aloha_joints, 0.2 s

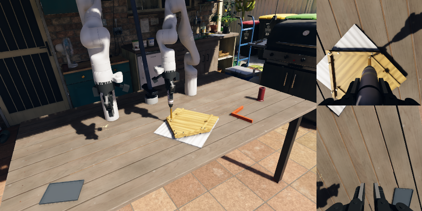R joints -5 14 7 102 -2 65 83, 439 -398 251, 0 0 -100, 94 -33 0, 14. L joints 67 28 23 91 -11 63 63, 355 -40 203, 1 1 -100, -97 25 -1, 32. Camera 1196 -535 641, -80 39 -46, 47 88 -7
[1.172, 0.496, 0.405, 1.588, -0.194, 1.095, 1.105, 0.37, -0.084, 0.242, 0.121, 1.774, -0.031, 1.128, 1.452, 0.17]

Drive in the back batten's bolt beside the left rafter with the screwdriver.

[1.173, 0.502, 0.402, 1.590, -0.196, 1.088, 1.103, 0.00, -0.084, 0.242, 0.121, 1.774, -0.031, 1.128, 1.452, 0.17]
